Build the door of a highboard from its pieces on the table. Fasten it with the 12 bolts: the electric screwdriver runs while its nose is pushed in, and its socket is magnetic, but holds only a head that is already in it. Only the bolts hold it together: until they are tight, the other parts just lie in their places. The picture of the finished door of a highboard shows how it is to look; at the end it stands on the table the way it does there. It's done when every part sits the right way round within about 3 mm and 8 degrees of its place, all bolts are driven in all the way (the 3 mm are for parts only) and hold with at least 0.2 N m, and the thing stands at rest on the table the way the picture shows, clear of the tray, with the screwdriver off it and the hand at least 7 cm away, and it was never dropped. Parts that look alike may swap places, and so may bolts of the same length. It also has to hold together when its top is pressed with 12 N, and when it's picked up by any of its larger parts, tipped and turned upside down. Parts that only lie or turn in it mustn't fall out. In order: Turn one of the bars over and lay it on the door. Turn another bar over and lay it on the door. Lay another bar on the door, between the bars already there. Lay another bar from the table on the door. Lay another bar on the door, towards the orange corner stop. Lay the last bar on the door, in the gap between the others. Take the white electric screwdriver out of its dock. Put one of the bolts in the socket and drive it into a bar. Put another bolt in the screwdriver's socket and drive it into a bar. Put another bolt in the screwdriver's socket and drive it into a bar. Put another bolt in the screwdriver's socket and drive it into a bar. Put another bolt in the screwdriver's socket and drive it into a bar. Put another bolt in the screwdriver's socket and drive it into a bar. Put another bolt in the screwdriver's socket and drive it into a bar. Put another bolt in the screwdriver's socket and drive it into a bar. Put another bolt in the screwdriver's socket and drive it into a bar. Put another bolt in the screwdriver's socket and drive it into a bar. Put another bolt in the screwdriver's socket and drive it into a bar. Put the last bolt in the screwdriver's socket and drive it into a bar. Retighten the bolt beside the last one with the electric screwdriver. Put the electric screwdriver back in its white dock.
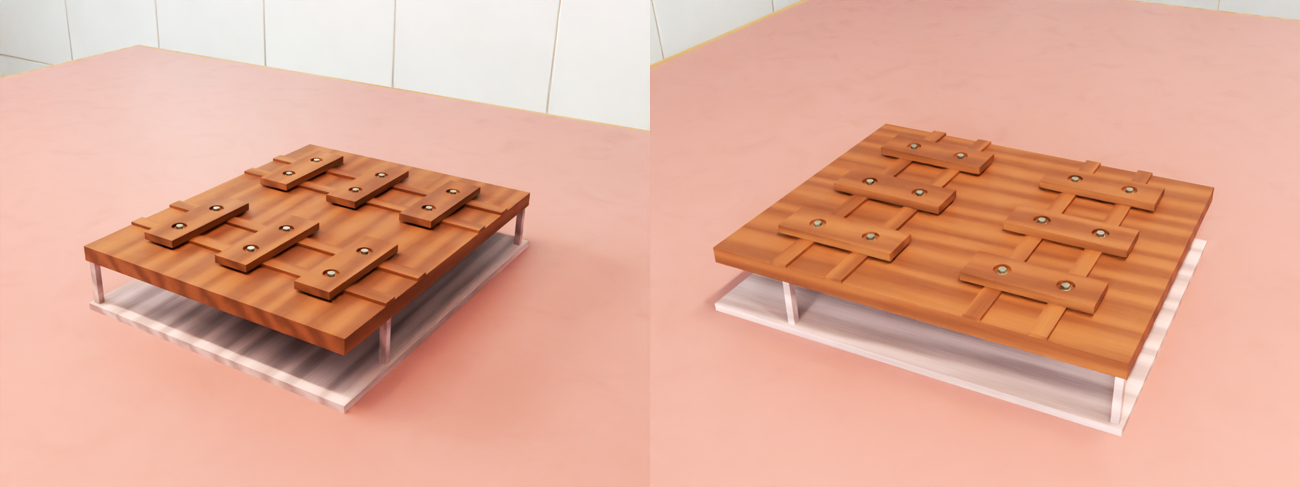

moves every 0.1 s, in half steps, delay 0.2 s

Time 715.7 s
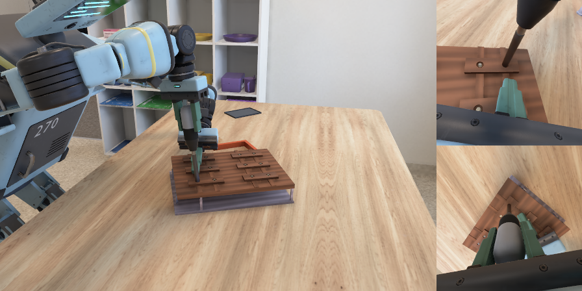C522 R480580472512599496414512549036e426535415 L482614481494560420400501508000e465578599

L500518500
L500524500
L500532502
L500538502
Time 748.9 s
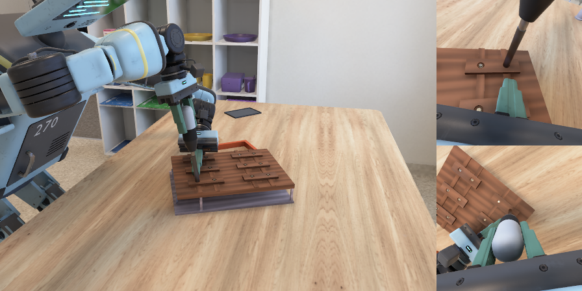C522 R479579471522597494453505412036e424537411 L482614480495555417400503508000e464581600

hold
hold
hold
hold
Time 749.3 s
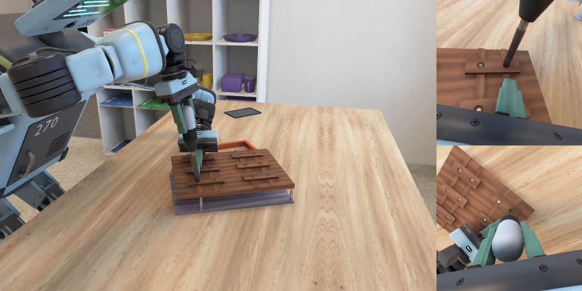C522 R479579471522597494453505412036e424537411 L482614480495555417400503508000e464581600

hold
hold
hold
hold
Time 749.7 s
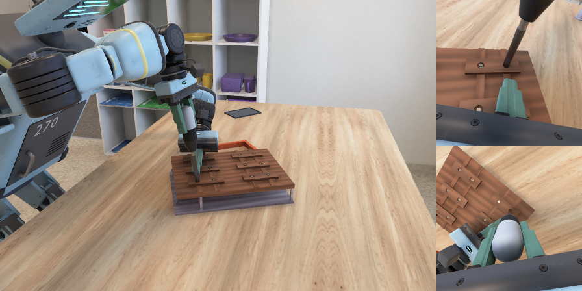C522 R479579471522597494453505412036e424537411 L482614480495555417400503508000e464581600

hold
hold
hold
hold
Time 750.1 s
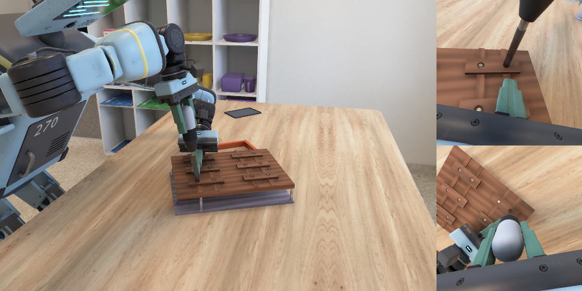C522 R479579471522597494453505412036e424537411 L482614480495555417400503508000e464581600

hold
R502504480
Re491500487
hold
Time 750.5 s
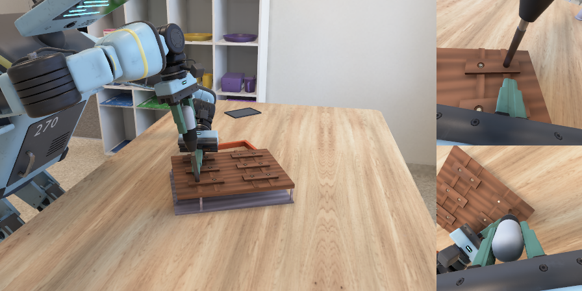C522 R479579471522597494453505412036e424537411 L482614480495555417400503508000e464581600

R502504478504502502500
hold
R502504478
R500504478504502502500
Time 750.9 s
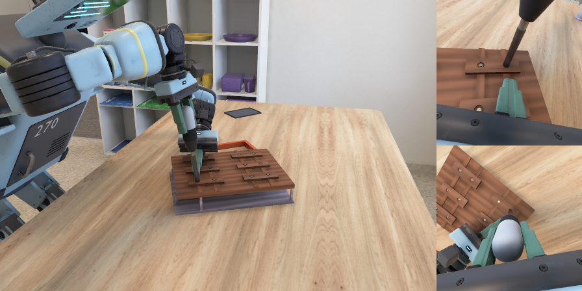C522 R479579470522597495453506412036e423536410 L482614480495555417400503508000e464581600

hold
hold
hold
hold
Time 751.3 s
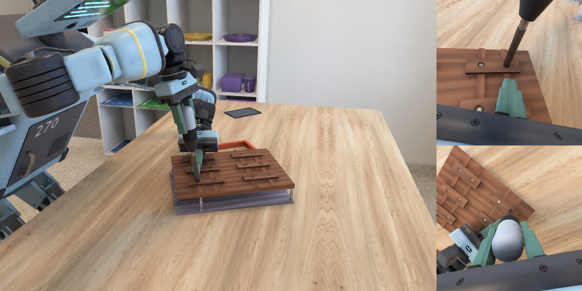C522 R479579470522597495453506412036e423537410 L482614480495555417400503508000e464581600

hold
hold
hold
hold
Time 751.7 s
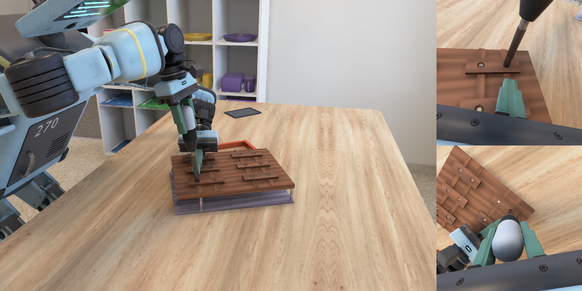C522 R479579470522597495453506412036e423537410 L482614480495555417400503508000e464581600

hold
hold
hold
hold
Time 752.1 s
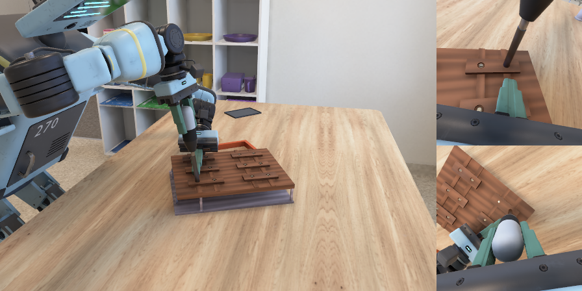C522 R479579470522597495453506412036e423537410 L482614480495555417400503508000e464581600

hold
hold
hold
hold
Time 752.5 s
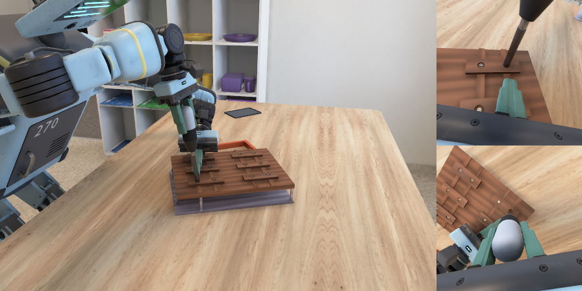C522 R479579470522597495453506412036e423537410 L482614480495555417400503508000e464581600

hold
hold
hold
hold
